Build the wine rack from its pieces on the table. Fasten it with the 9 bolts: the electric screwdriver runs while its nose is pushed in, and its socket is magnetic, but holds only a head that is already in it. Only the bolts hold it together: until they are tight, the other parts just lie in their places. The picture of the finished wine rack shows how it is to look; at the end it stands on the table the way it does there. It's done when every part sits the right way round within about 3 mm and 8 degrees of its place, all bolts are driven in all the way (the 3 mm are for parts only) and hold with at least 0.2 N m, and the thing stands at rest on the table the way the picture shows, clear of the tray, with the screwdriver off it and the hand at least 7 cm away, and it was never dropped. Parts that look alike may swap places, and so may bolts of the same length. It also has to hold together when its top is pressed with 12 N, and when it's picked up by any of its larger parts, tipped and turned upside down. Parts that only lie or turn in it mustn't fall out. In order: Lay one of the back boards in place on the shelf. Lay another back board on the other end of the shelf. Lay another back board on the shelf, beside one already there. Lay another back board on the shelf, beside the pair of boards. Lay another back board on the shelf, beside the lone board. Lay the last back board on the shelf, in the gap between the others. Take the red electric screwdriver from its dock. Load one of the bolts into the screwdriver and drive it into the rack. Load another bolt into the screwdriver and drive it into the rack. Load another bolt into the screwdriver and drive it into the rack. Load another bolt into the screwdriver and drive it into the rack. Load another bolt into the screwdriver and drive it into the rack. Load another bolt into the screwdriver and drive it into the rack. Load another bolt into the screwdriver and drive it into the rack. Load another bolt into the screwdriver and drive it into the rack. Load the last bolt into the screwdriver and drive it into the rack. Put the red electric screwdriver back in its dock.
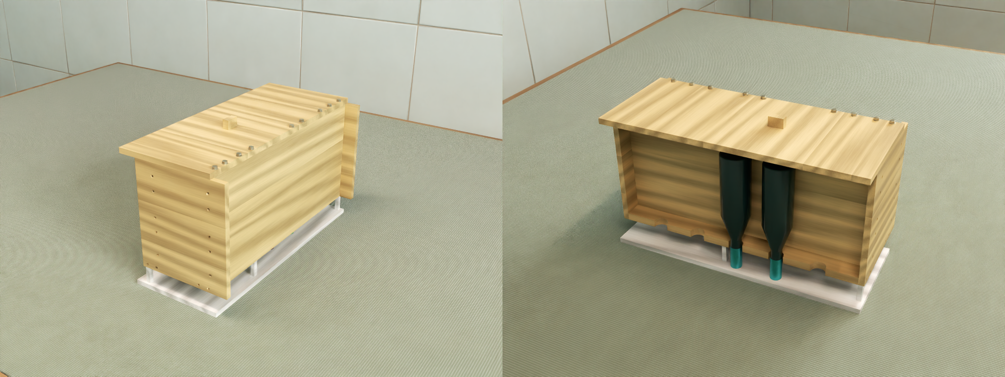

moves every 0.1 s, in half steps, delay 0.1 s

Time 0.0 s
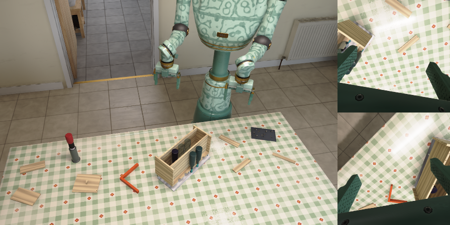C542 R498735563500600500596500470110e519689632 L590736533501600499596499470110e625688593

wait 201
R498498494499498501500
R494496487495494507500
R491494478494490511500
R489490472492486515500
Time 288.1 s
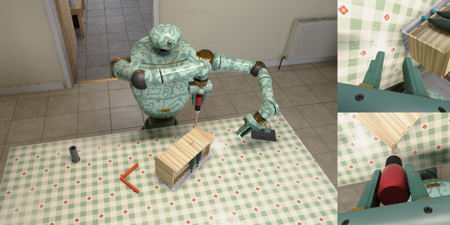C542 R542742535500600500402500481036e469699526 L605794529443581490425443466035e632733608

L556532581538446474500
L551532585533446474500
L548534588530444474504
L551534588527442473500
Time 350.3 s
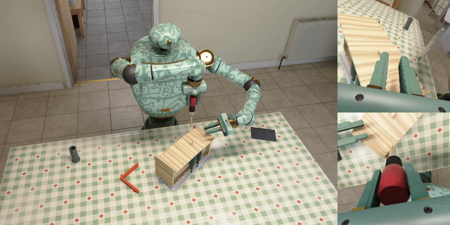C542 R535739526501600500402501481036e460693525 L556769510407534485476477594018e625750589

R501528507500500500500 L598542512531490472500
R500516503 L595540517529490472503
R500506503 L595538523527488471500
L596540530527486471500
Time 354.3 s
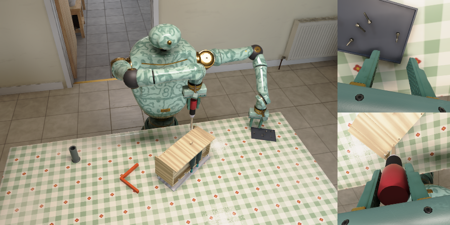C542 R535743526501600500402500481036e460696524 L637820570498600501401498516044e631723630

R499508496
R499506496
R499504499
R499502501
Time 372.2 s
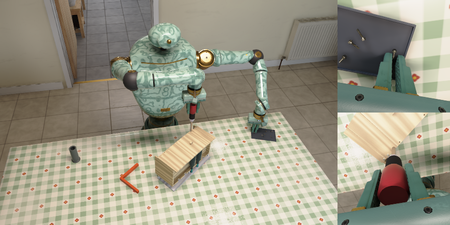C542 R535749526500600500402500481036e460698523 L635826565498600501401498516008e632727625

L503476513
L503472519500500500536
L504476520
L503484516
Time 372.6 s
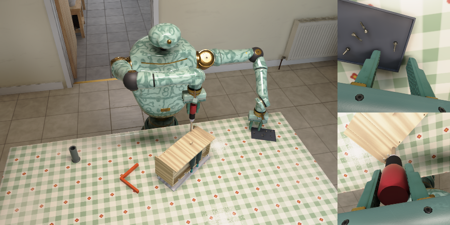C542 R535749526500600499402500481036e460698523 L636822568498600501401498516044e631723628

L502492509
hold
hold
hold
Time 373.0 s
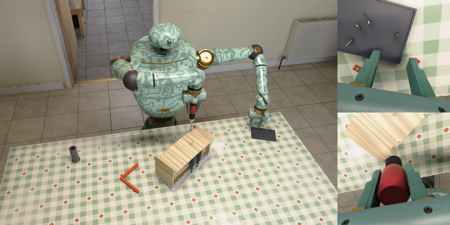C542 R535749526500600500402500481036e460698523 L636820570498600501401498516044e631722629

hold
hold
hold
hold
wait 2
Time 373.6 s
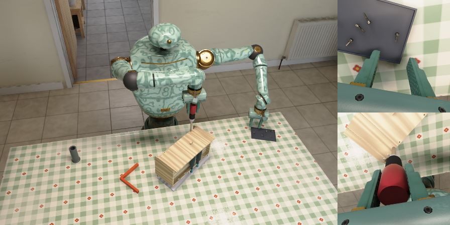C542 R535749526500600500402500481036e460698523 L636820570498600501401498516044e631722629

hold
hold
hold
hold
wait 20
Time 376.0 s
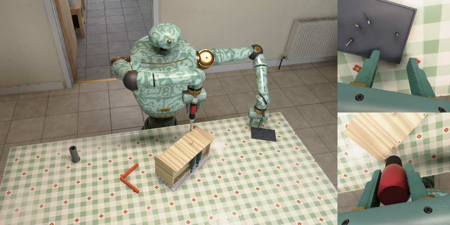C542 R535749526500600500402500481036e460698523 L636820570498600501401498516044e631722629

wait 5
L499502499500500500481
L498508489500502500500
L498516480500504500473
L499520477500506500500
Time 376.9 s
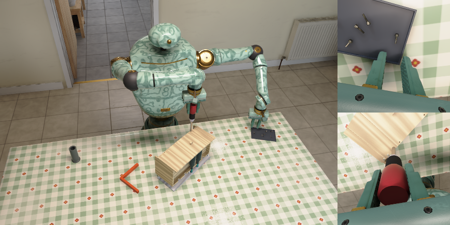C542 R535749526500600499402500481036e460698523 L636822568498600501402498517011e631724627

L497520481
L498516489
L500512494
L500512497
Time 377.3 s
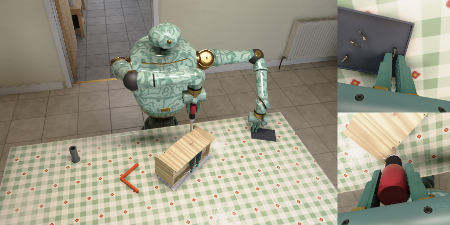C542 R535749526500600500402500481036e460698523 L636826565498600501402498519008e632727624

L501510499
L500506500
L500502500
hold
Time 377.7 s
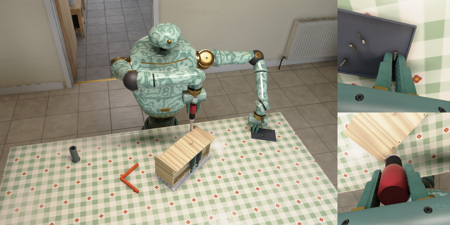C542 R535749526500600500402500481036e460698523 L636827565498600501402498519008e632728624

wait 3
L500502500
hold
L500502500500500500493
hold
hold
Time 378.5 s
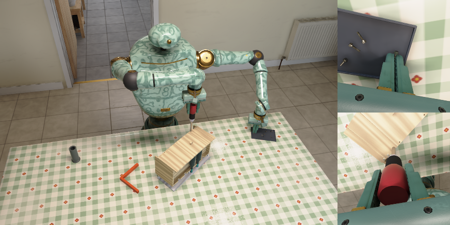C542 R535749526500600500402500481036e460698523 L636827565498600501402498519002e632728624

hold
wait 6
R499502499 L500496500500502500500
R500484500 L497478500
R498460494 L489456494498506507500
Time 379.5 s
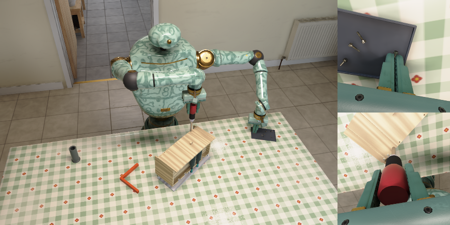C542 R535748526500600500402500481036e460698523 L636827565498600501402498520002e632727625

R490432477 L470440481496514517500
R481414461 L447436467494520527500
R476412452 L430440457491522529500
R475416447 L418446452490524531500
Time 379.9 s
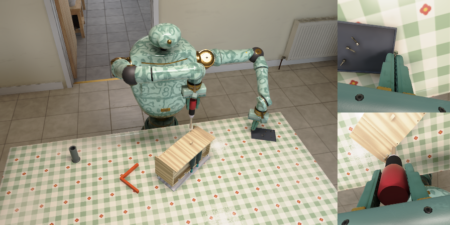C542 R532734520500600500402500481036e458688527 L628814560485599499406486531002e632724626

R478424450 L414446454488524532500
R481440461 L412444455487524530500
R487468477 L414444454485524529500
R492490488 L415444452484522530500
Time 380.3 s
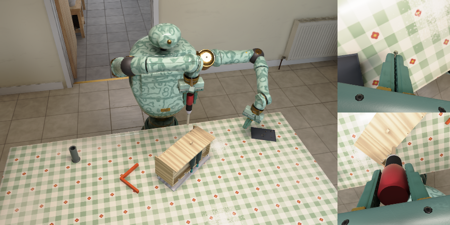C542 R528720510501600500402501481036e458682531 L609802550463593495418470549002e632726623

L415444452484522530500
L415444455481522530500
L415446458480520529500
L416444457478518527500
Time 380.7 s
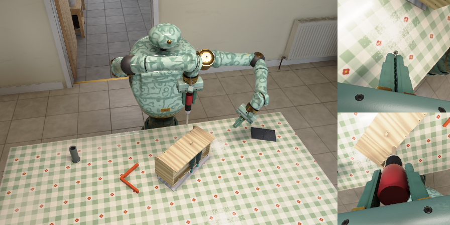C542 R527720509500600500402500481036e458682531 L588788540441580491437461567002e632730617

L416442454477518528500
L415442452477518528500
L418444455477516528500e497518457
R499498501 L419444460476514527500
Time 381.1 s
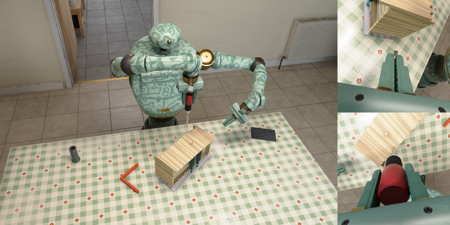C542 R527720509500600500402500481036e458682531 L570775531425565489455462581002e632735608

L419442460474514528500
L419444460474512528500
L419444454471510528500
L419444451470510526500
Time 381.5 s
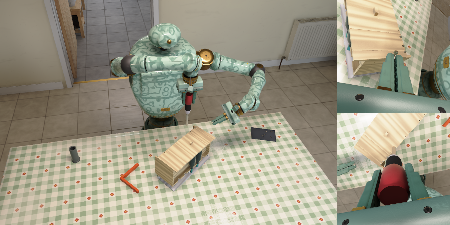C542 R527720509500600500402500481036e458682531 L555764524413548487469469590002e630741598

L421442450471508528500e481532439
L425454451471506528500
L429484456470506526500
L437514465472504525500
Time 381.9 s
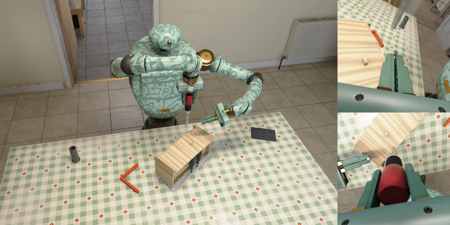C542 R527720509500600500402500481036e458683531 L537754513404524485482486597002e624749586

L449534478473502524500
L461536489479500519500
L468520494488500511500
L476502497494500505500
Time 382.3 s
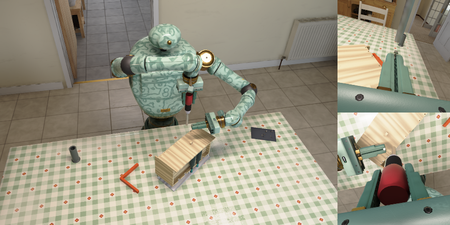C542 R527720509500600500402500481036e458683531 L529759510402509484484498599002e617761582

L486498499
hold
hold
hold
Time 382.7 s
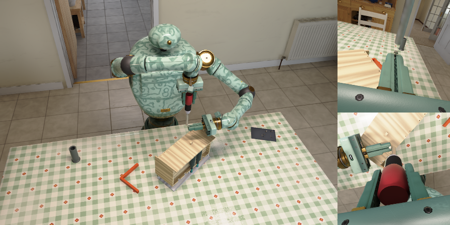C542 R527720509500600500402500481036e458683531 L527759510402507484484499599002e617762581

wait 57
L499498501
L490496501
L483492499
L486490499
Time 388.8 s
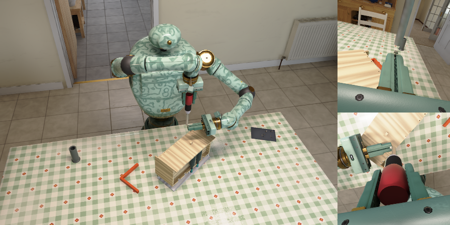C542 R527720509500600500402500481036e458683531 L524758509402507484484499599002e616762581

L493488501
L497486503
L497488503
L499488501
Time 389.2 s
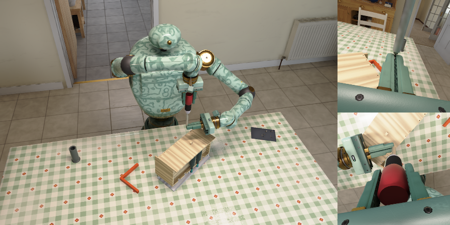C542 R527720509500600500402500481036e458682531 L524757510402508484484499599002e616761580

L499486501
hold
L499488501
L500488500
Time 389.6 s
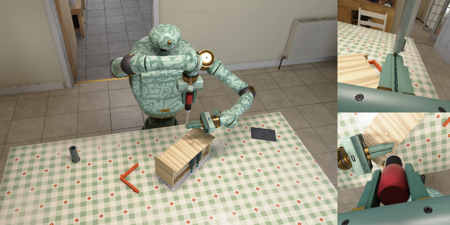C542 R527719509501600500402501481036e458682531 L524755509402508484484499599001e616760580

L501488501
hold
hold
hold
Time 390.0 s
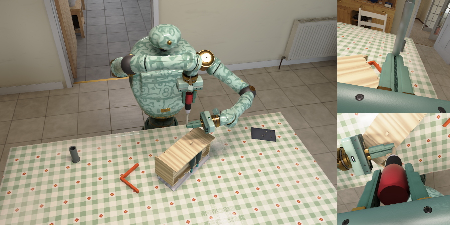C542 R527719509501600500402501481036e458682531 L524754510402508484484499599002e617760579

hold
hold
hold
hold
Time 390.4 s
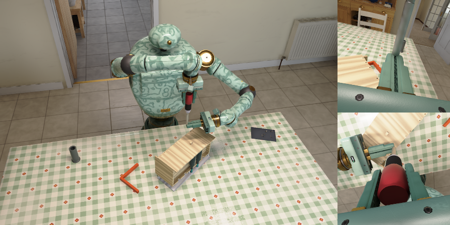C542 R527719509501600500402501481036e458682531 L524754510402508484484499599002e617760579

L500502500
L499508501500500500515
L499508501500500500511
hold
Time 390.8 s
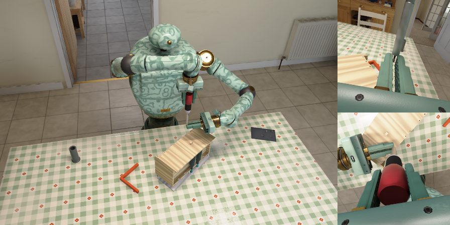C542 R527720509500600500402500481036e458683531 L524756509402508484484500599014e616760580

hold
L500500503
hold
L501500501
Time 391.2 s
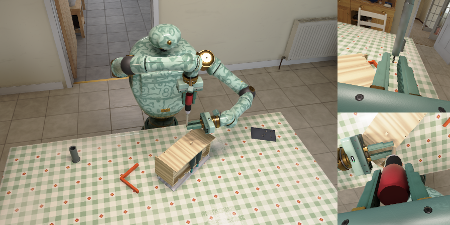C542 R527720509500600500402500481036e458683531 L524756510402508484484499599013e616761580

L512502505
L525504507
L531504508
R500500503 L528502505503500500504
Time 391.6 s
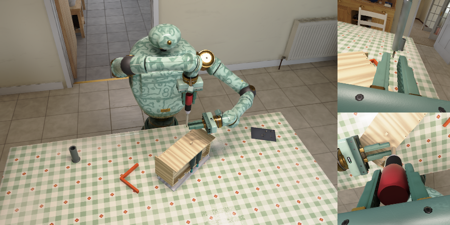C542 R527720509500600500402500481036e458683531 L528757511402508484484499599013e618760582

R502514517 L520484501520498498500
R505532533 L513464502540496497500
R510554545 L532466512558492494500
R514568552 L561484524573488492500
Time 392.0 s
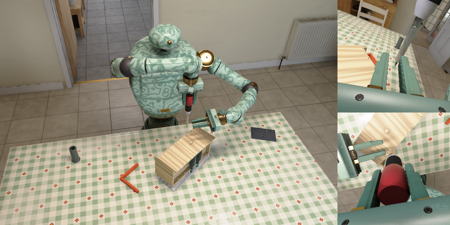C542 R528727515501600499402500481036e456686528 L534752511402515484480473594017e622752584

R513568548 L576506529581484492500
R506556537 L579524529581482492503
R500542521 L576536526580478491500
R498526507 L575540524580474491500
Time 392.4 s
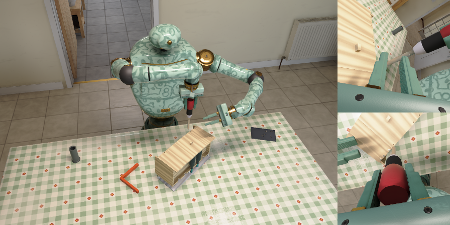C542 R531740522501600499402500481036e456693524 L550756515406531484466428560020e628742593

R500512500 L576542526577470491500
L578542527576468492504
R500498503 L576540526574464490500
L575538524573462489500
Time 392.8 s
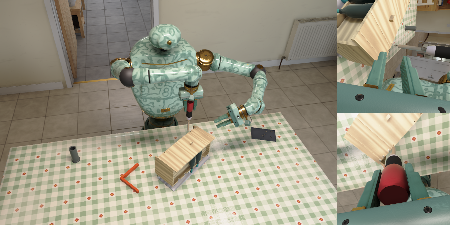C542 R531742522501600500402500481036e456694524 L568766519413547484453412502024e631736601

L575536522571460490500
L577534520570456489503
L576534523567452489500
L578532527564450488500
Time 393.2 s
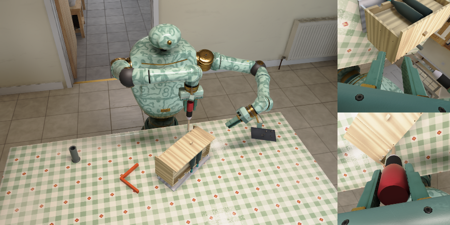C542 R531742522501600500402500481036e456694524 L585775523422561485456430444027e632733606

L580534530563448487500
L583536531560444487504
L582540529558442487500
L580540528556440485500
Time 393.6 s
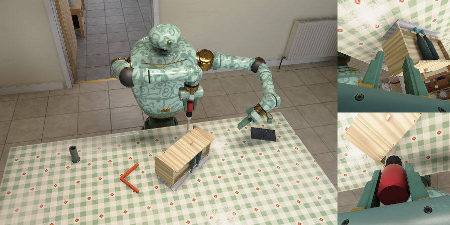C542 R531742523501600500402500481036e456694524 L604784530435575487483468407031e632731610

L579538526553438485500
L578538525549436483504
L578538525546432483500
L581536525544430483500
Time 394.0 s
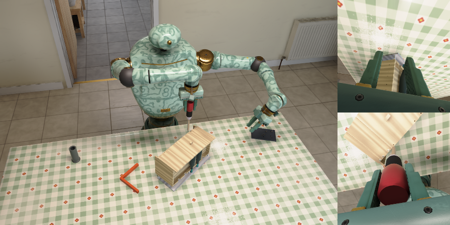C542 R531742522501600500402500481036e456694524 L624793537452587489535508407035e632731612

L578536527539430484500
L573536529538428483503
L573534529534426481500
L576532526531426481500
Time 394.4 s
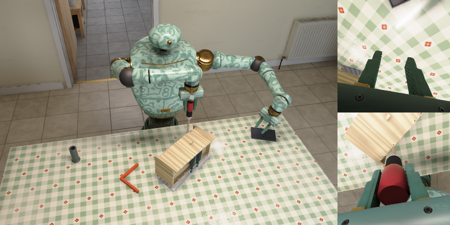C542 R531742522501600500402500481036e456694524 L640800544469595492579521443038e632731613

L579534526528424480500
L581536525524424479504
L581538525518422478500e501500492
L578540525516422478500
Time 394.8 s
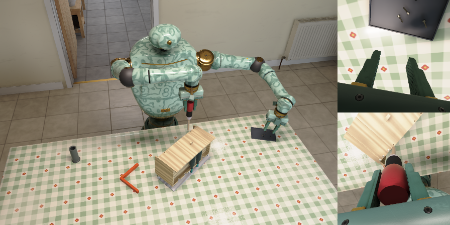C542 R531742522501600500402500481036e456694524 L657808550487599496599513500042e632732612

L563548519513424478500
L542558514510428478500
L524550506505448485500
L508536501502474490505
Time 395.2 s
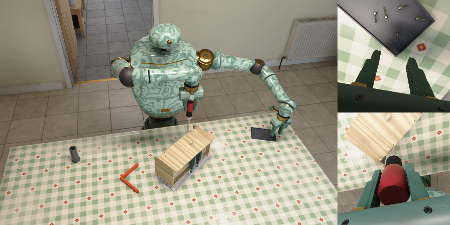C542 R531742522500600500402500481036e456694524 L664818553500600500591500541042e632735609

L501518499500490494500
L497506500500498500497
hold
hold
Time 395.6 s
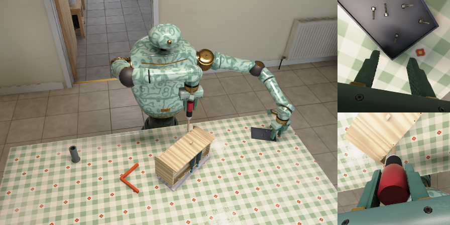C542 R531742522500600500402500481036e456694524 L664821553501600500589499545044e632736608

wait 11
R500500500
R500502497
R499504496
R500506497
